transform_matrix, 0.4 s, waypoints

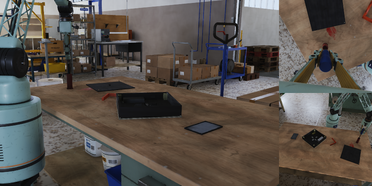R 763 22 242, 0 -1 -100, -96 -28 1, 31. Base. Camera -1141 -808 419, 96 15 -22, 16 -99 0
matrix: 0.282 -0.959 -0.005 0.763 -0.959 -0.282 -0.007 0.022 0.005 0.006 -1.000 0.242; gripper: 0.031
base: 0.000 0.000 0.000

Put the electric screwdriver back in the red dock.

matrix: 0.283 -0.959 0.000 0.763 -0.959 -0.283 -0.001 0.021 0.001 0.000 -1.000 0.180; gripper: 0.021
